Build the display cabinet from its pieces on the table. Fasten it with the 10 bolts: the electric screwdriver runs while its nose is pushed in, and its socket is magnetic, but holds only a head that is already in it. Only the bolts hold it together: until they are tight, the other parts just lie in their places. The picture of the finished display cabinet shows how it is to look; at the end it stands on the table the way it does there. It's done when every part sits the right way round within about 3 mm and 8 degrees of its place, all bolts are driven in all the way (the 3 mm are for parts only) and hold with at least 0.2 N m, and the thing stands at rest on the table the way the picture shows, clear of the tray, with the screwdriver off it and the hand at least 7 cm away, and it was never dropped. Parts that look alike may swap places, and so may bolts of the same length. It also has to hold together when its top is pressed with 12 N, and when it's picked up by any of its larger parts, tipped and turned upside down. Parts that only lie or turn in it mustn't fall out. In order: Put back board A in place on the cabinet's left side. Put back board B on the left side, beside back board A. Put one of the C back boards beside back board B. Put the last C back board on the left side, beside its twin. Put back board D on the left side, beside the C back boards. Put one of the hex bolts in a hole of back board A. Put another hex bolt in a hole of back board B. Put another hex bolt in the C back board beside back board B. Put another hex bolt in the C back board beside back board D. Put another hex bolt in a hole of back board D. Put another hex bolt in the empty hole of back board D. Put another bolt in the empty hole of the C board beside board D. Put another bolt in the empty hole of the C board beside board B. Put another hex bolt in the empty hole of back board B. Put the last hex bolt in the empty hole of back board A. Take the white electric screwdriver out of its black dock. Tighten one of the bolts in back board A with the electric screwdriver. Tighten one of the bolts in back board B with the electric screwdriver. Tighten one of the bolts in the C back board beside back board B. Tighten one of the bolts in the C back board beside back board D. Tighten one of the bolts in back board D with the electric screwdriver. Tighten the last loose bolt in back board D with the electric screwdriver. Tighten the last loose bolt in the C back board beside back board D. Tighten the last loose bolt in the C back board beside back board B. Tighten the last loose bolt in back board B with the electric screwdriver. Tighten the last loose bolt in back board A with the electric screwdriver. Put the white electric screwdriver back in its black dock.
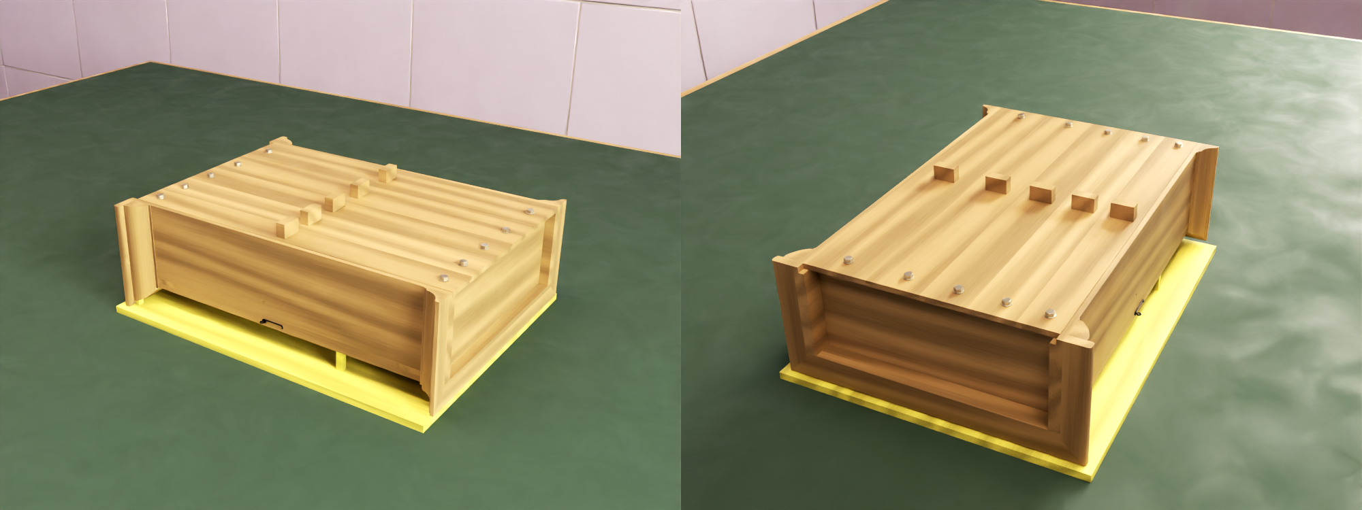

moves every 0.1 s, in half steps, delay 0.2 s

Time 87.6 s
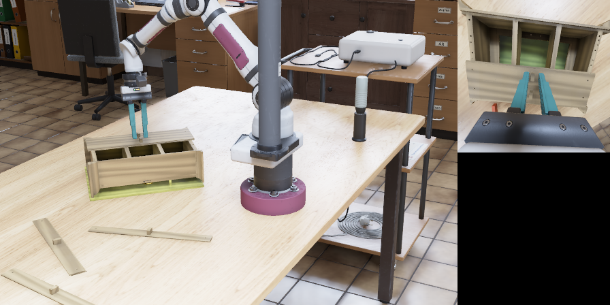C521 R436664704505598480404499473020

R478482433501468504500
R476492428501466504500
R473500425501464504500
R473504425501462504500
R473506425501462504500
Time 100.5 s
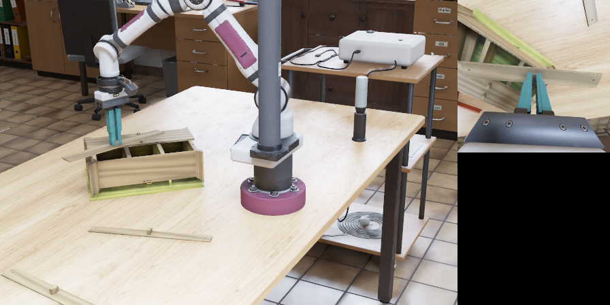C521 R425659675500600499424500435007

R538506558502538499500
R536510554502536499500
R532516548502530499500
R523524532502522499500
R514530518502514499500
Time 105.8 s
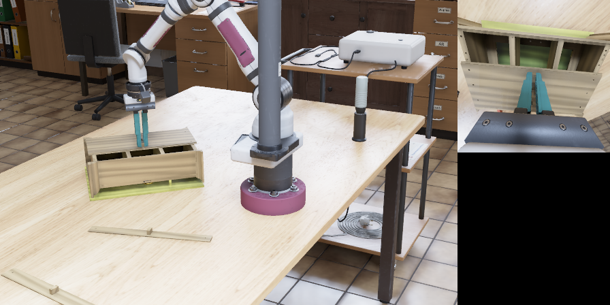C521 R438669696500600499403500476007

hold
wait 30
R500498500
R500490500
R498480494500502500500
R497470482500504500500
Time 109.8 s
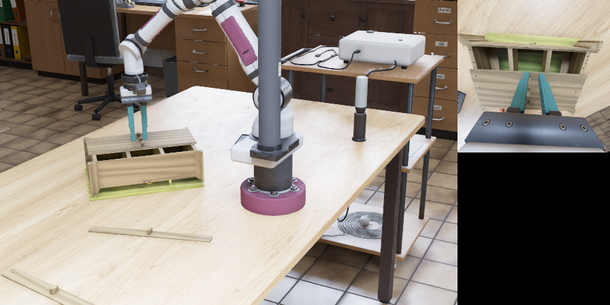C521 R436661688500600498402500480021

R478512395491518499500
R477518393492518501504
R479518392492518501500
R481516391492518501500
R479516392492518501500
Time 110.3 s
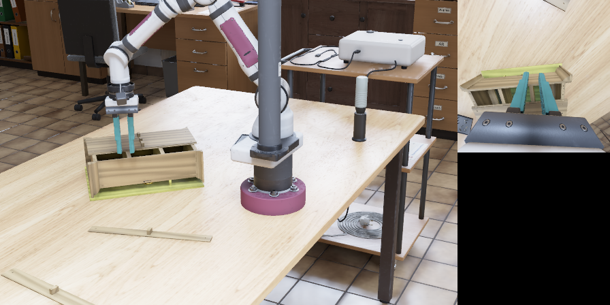C521 R431662661501600494400500496025

R479516392492518501500
R478516395492518501500
R478516395490518502503
R477518397490518502500
R479518397492518501500
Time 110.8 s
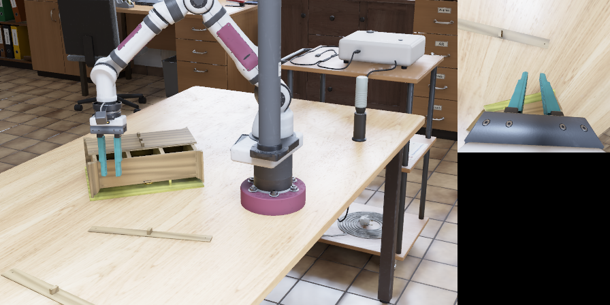C521 R426666634499599489401501512025

R480518394493518503496
R479516392491518504500
R478514390491518504500
R477514391493518503500
R477516393493518503500
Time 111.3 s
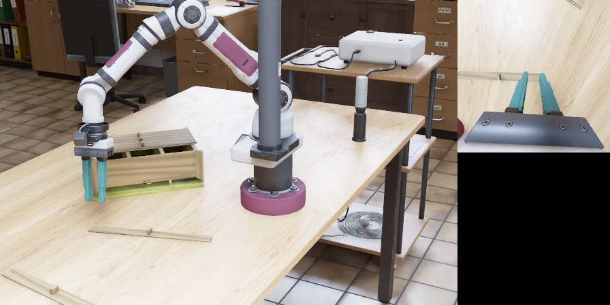C521 R420671606496599484404501528024

R479518392491518504500
R477518391491518504500
R475516394493518505500
R479516397493518505500
R479516398491518506500
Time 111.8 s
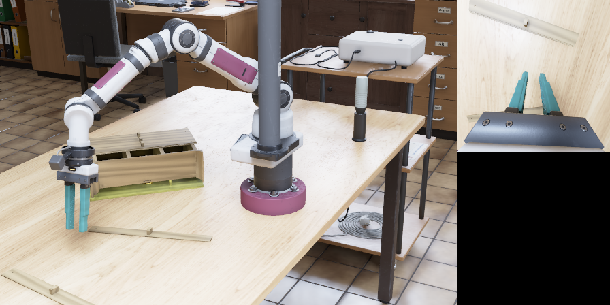C521 R415675578491598480410501544024

R480516405491516506500
R481514419493514505500
R485512441494510502500
R491508465
R494504485496502501500
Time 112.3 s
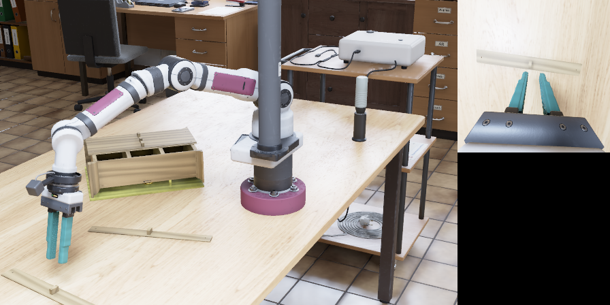C521 R410678553485597478418500557024

hold
hold
R499500498
R499500498
hold
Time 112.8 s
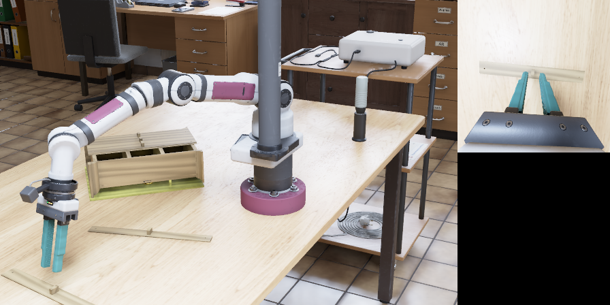C521 R409679549484596477419501559024

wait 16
R500504500
R500510500500500500503
R500520500
R500530500501500502496
R502538499
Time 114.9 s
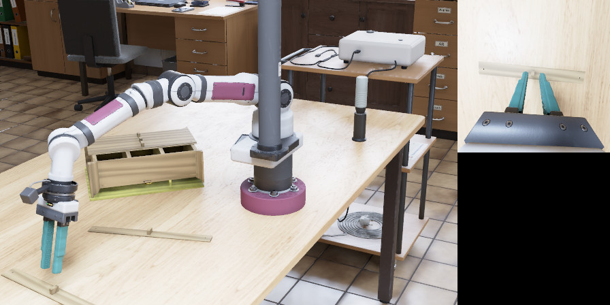C521 R409680549484596477419501559024

R502540499500502500500
R500532500
R498524501
R498516501
R500512500
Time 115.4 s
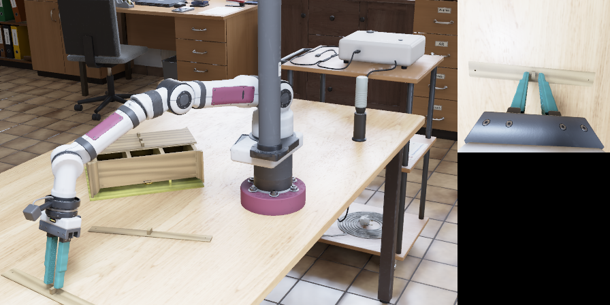C521 R409689549484596477420500559020

hold
hold
R500500500500500500480
hold
hold
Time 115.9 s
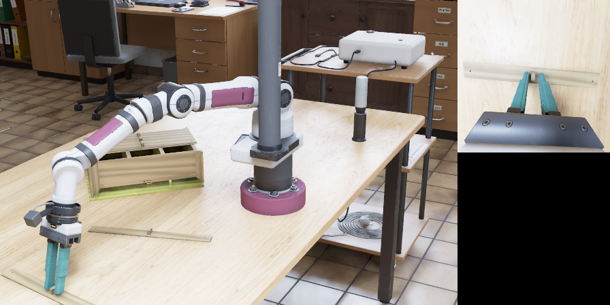C521 R409692549483596477420500559020

hold
hold
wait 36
R500496500
R500490500
R501482504500496500500
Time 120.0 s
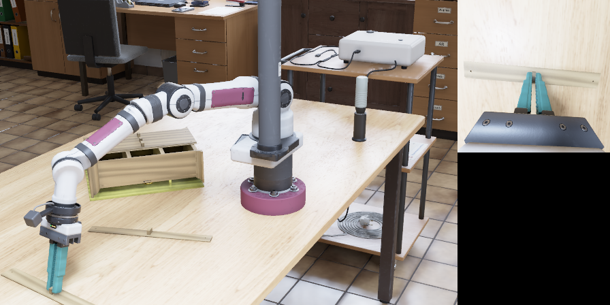C521 R409692549483596477420500559007

R504474509500490500500
R505472519500482500500
R508476531502474499500
R510480541502468499500
R511482545502464499500
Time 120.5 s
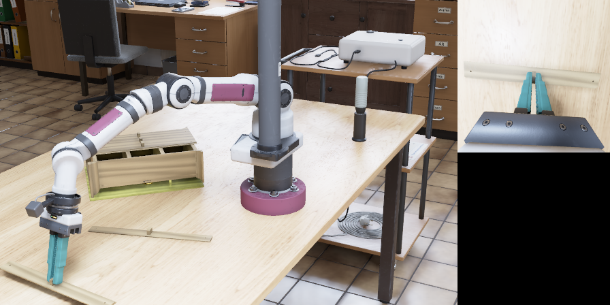C521 R409687551485596476415500553007

R511484545502462499500
R511484545501462497500
R510486548499462498500
R510486548500460500500
R510486548502460499500
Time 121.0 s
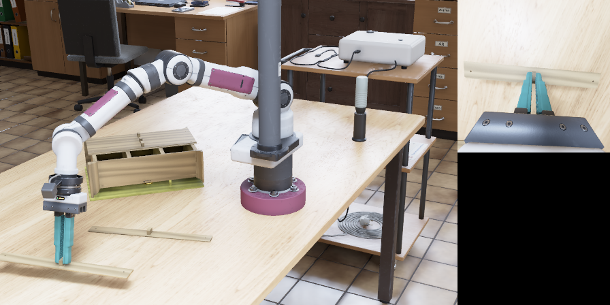C521 R412682563494596472402500520007

R510486548502462499500
R512486547502462499500
R510484548502462499500
R510486548502460499500
R512484547502460499500
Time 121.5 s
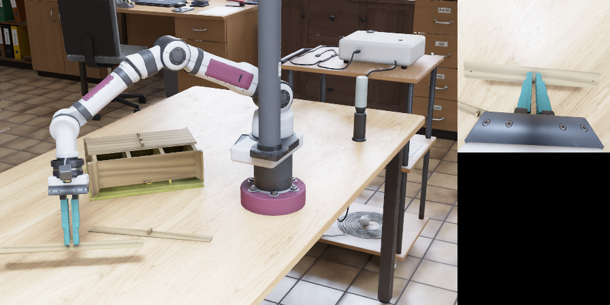C521 R415678575504596472401499485007

R512486547501462497500
R512488547501462497500
R510486548502460499500
R512486547502460499500
R512486547502462499500
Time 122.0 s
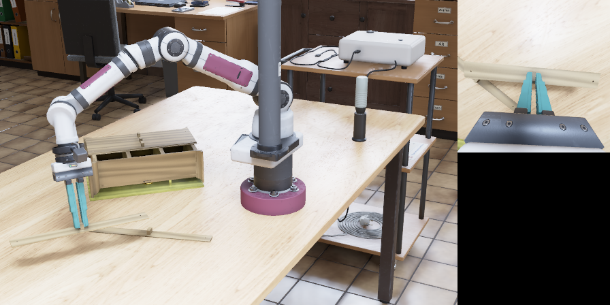C521 R418674586513596474411500455007

R512484547502462499500
R510484548502460499500
R509486546502460499500
R510484548502462499500
R511484549502462499500
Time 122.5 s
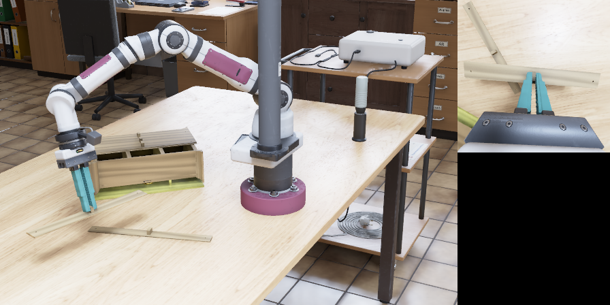C521 R421670598521596481433500426007

R512484547502460499500
R512484547502460499500
R510484548502462499500
R510486548502462499500
R510486548502460499500
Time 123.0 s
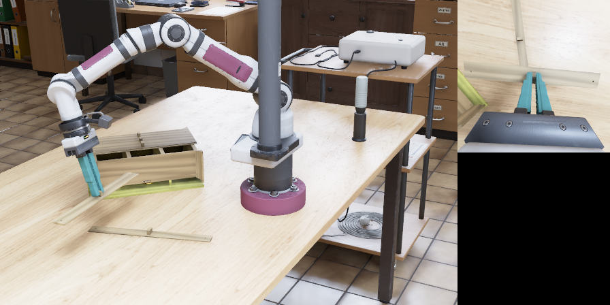C521 R424666610526596489463500407007

R511484549502460499500
R511486549502462499500
R512488547502462499500
R512490547502460499500
R509490546502460499500
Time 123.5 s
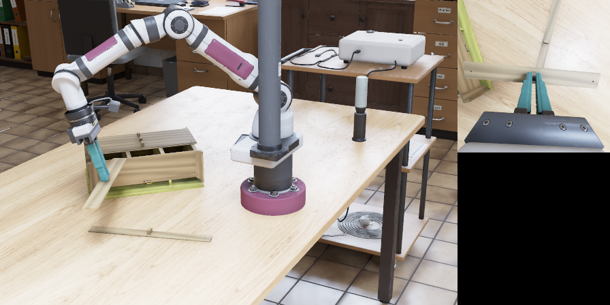C521 R427662623528596499497500400007

R512494547502462499500
R512494547502462499500
R510496548502462499500
R510496548502462499500
R510496548502462499500
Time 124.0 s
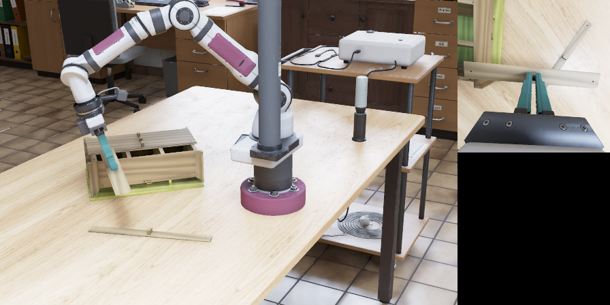C521 R431660635526596509532500405007

R510496548502462499500
R510498548502460499500
R509498546500462500500
R509498546500462500500
R511496545503462501500
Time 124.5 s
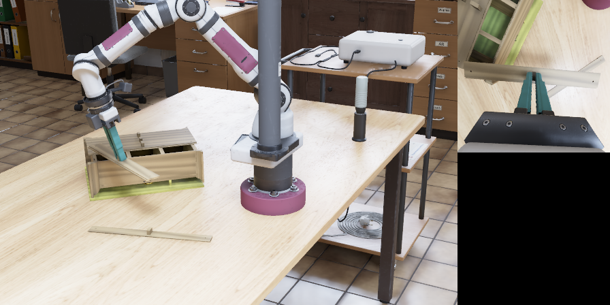C521 R434659648522596518563500423007

R511496545503462501500
R510498548502462499500
R510500548502462499500
R510500548500462500500
R512498547500462500500
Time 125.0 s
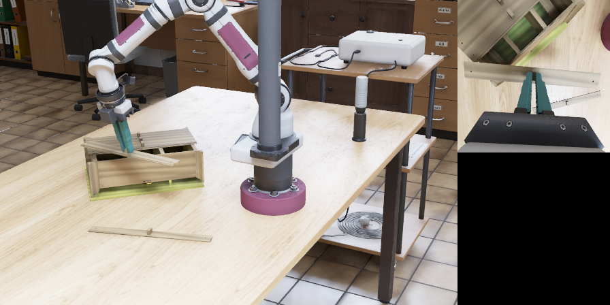C521 R437658661514596524586500450007

R511498545502462499500
R509498546503462501500
R510498548503462501500
R510498548502462499500
R511502545502462499500
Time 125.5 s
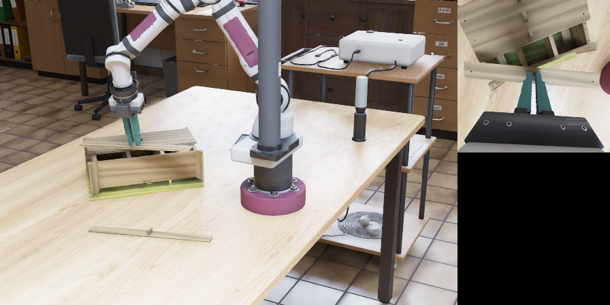C521 R439658674505596527599500483007

R511508543500466500500
R509514539501468502500
R508520531503474501500
R505526519502482499500
R502524510
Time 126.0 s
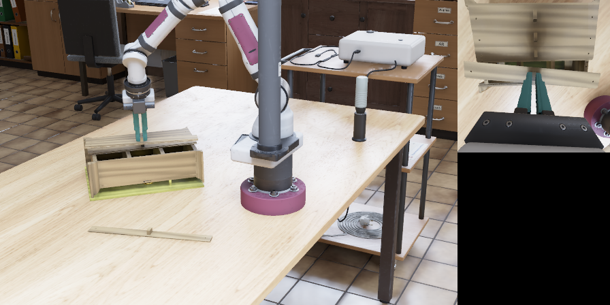C521 R442660686495596527599501517007

R501518504500498500500
R501512502
hold
hold
hold
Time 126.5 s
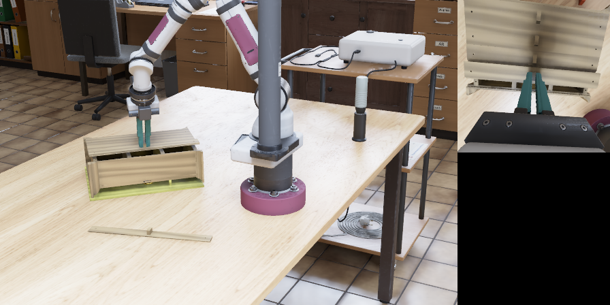C521 R443665689493596527597500525007

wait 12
R500506500
R498510501
R498510501
R498508501
R501506502
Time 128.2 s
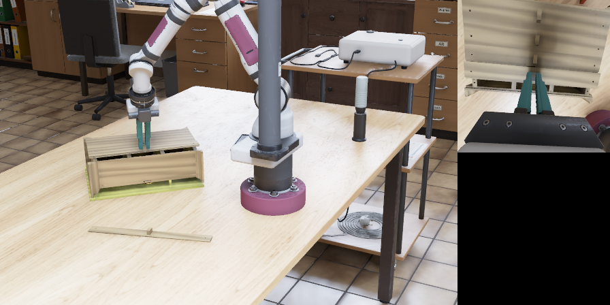C521 R443667689493596527597500525007

R501504502
R500504504
R500504504
R499504503
R499504503
hold
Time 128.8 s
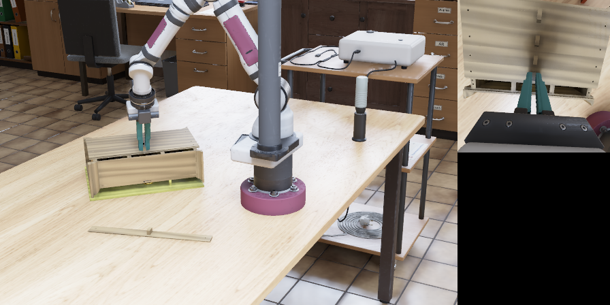C521 R442668689493596527597500525007

hold
R498506501
hold
hold
hold
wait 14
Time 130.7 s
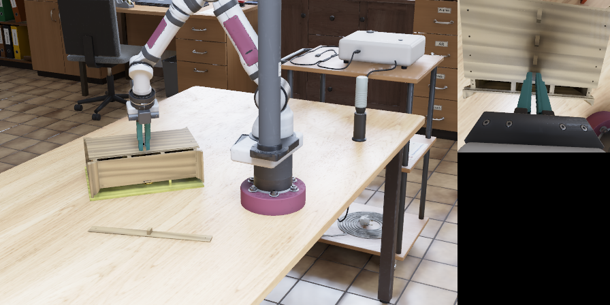C521 R442668689493596528597500525007

R499502503
R499502503500500500514
hold
hold
R500500500
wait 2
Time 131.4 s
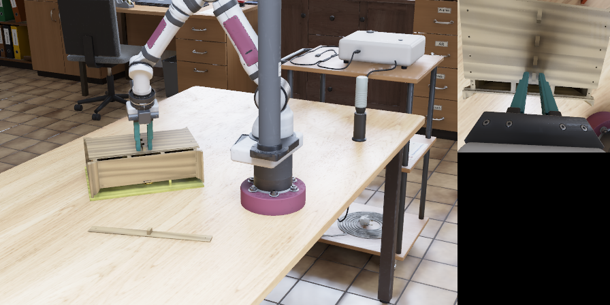C521 R442668690493596527597500525021

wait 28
R500496500
R499488498
R500478489498502501500
R502468478
R507470457496508500500
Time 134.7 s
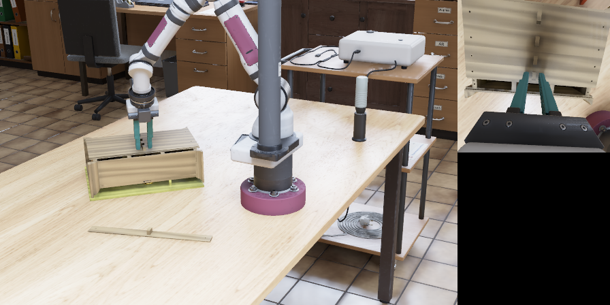C521 R442666689493596527597500524021

R510480434492512497504
R514498415490514497500
R515514406488516498500
R515524402488518498500
R515530397486518497500
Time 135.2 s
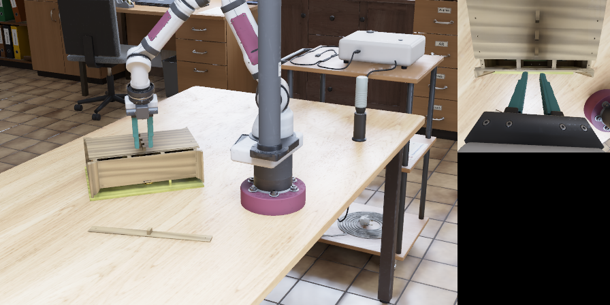C521 R445662673495597523599501516025

R512534394487518499500
R510534395487518499500
R511532397485518500500
R514530398485516500500
R515530397487516499500
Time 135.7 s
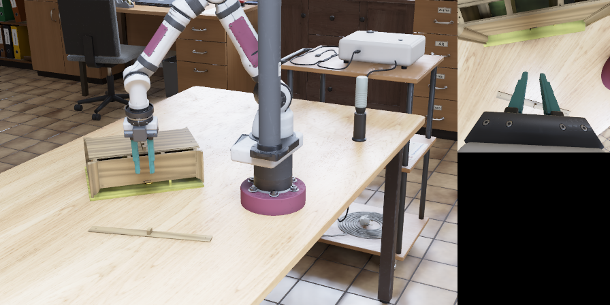C521 R448669646500599515600500499025

R513530396487518501500
R512530401486518501500
R514528409486516501500
R513522428489512500500
R508516450492508501500
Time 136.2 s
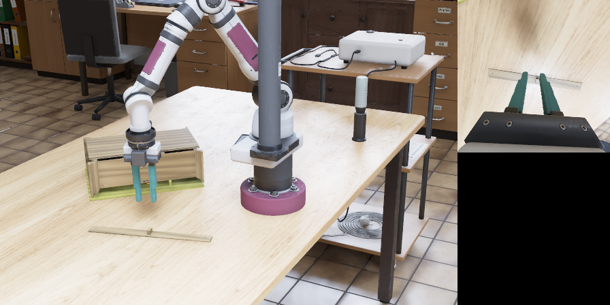C521 R452677620500600505599501484025

R504510473
R502506488
hold
hold
hold
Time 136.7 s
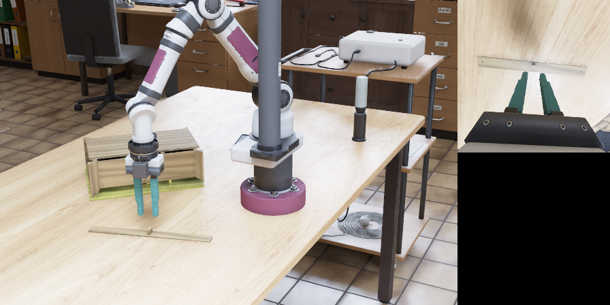C521 R453680610500600501598500479025

hold
hold
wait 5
R500500500500502500500
hold
hold
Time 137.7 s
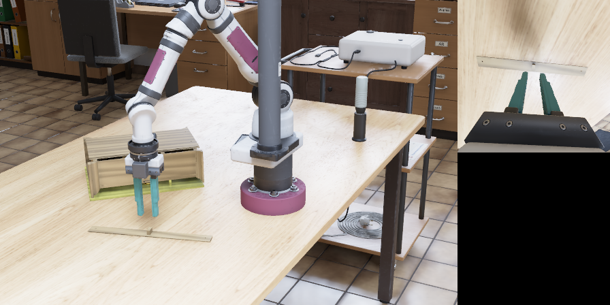C521 R453680610500600501598500479025

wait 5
R500500500500500500503
R501506502
R501512502502500499497
R499524503506500498500
R499534503508500499493
R501538502508500499500
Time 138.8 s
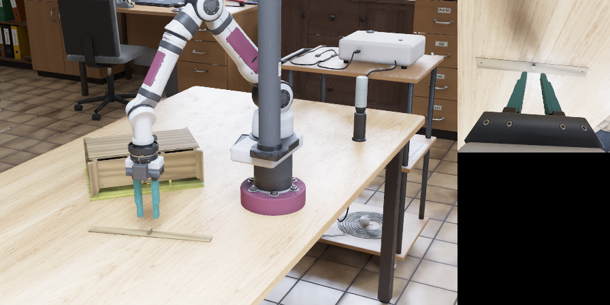C521 R453682610500600502598500478028

R501538502506500500500
R501530502
R501522502
R498514501500500500500
R498508501
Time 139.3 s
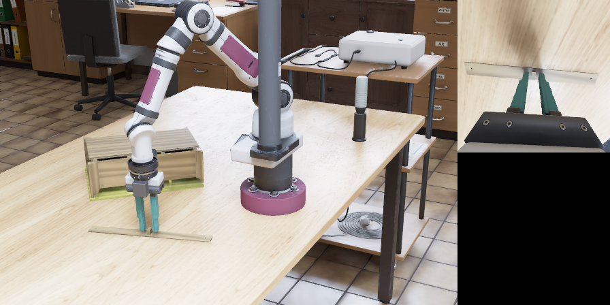C521 R453692611501600507598500478021

hold
hold
hold
R500500500500500500479
hold
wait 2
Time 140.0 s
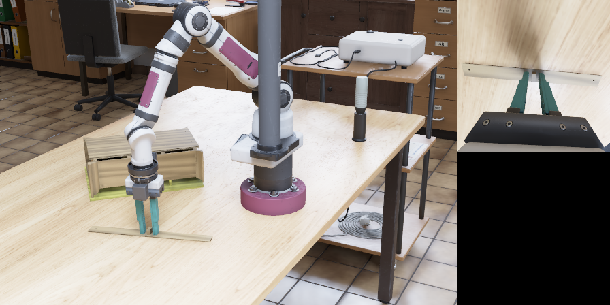C521 R453693611501600507598500478021

hold
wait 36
R500498500
R500494500
R498486501
R500474504500506500500
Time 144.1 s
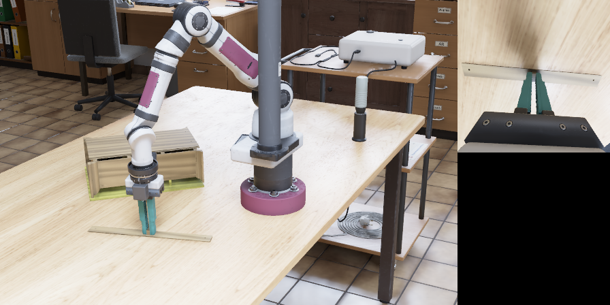C521 R453693611501600507598500478007

R500464511500512500500
R499462520500520500500
R498460527500528500500
R495460532502534499500
R496460534502536499500
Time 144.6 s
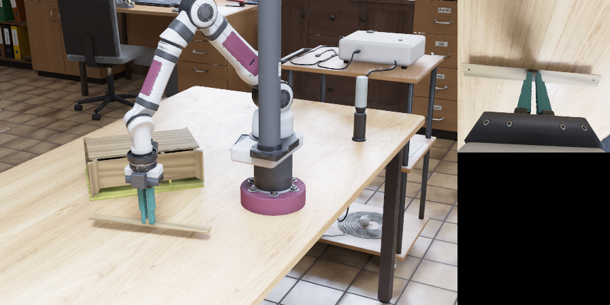C521 R453685613501600507595501470007

R496460534500538500500
R496460534500538500500
R496458534503538501500
R496458534503536501500
R496460534500536500500
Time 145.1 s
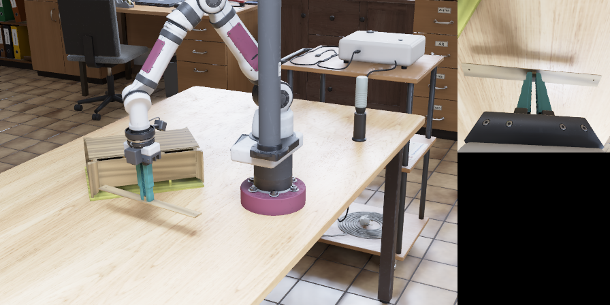C521 R452675622503600505580501440007

R496462534500538500500
R496466534502538499500
R495472532502536499500
R495478532500536500500
R496482534500538500500
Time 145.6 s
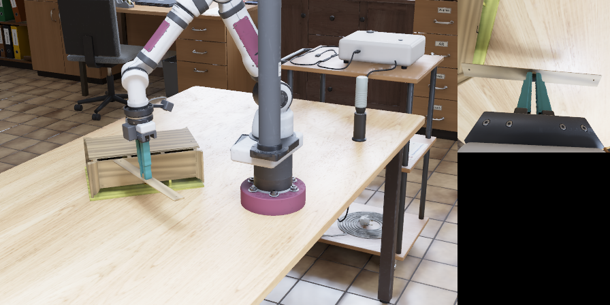C521 R451664630504600504555501417007

R496486534500538500500
R494490535502536499500
R495494536502536499500
R495498536501538502500
R497500536501538502500
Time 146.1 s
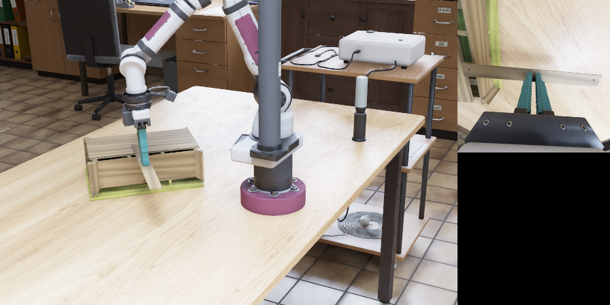C521 R449659639505600502523501403007

R497500536502536499500
R497500536502536499500
R495500536500538500500
R494500535500538500500
R493498533500536500500
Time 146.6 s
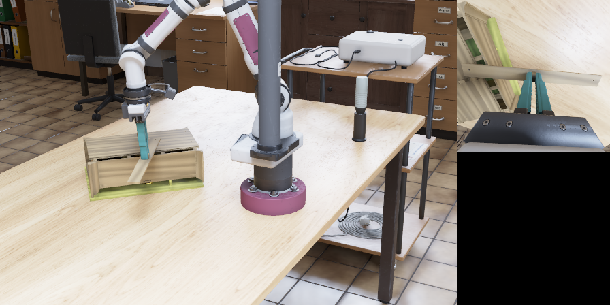C521 R447659649505600501489501401007

R496500534500536500500
R496500534500538500500
R494500535502538499500
R494500535502536499500
R497500536500536500500
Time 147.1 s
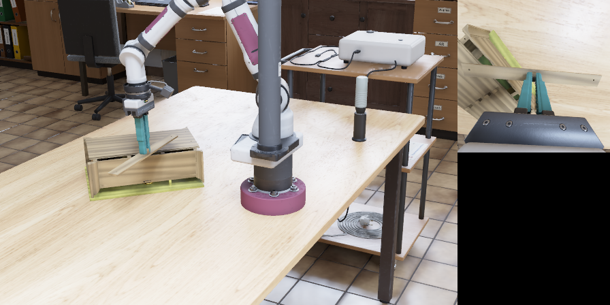C521 R446659658505600498455500411007

R497500536500538500500
R497500536500538500500
R496500534500536500500
R496500534500536500500
R494500535500536500500
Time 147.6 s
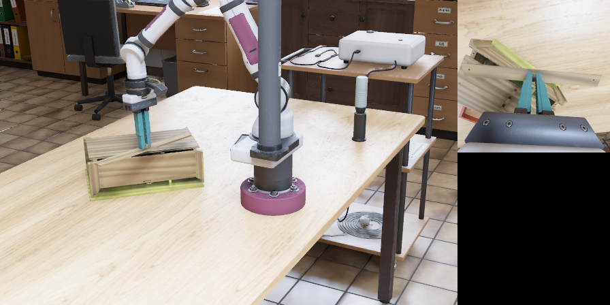C521 R444659667504600496427500431007

R494500535500538500500
R496502534500536500500
R496510529500534500500
R497518525500528500500
R498526518500520500500
